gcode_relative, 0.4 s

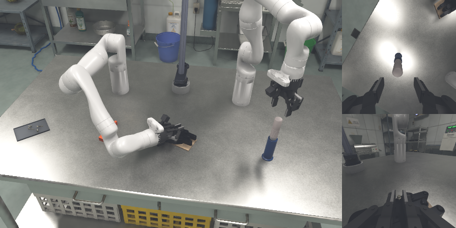R 385 36 58, -74 63 -24, 65 76 -3, 14. L 445 432 273, 0 0 -100, -80 -60 0, 62. Camera 1390 157 978, -76 -12 -64, -15 99 0

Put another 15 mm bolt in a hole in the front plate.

T1 G91 G1 X5.9 Y-5.2 Z14.8 A-0.2 B0.0 C0.0 S14.4
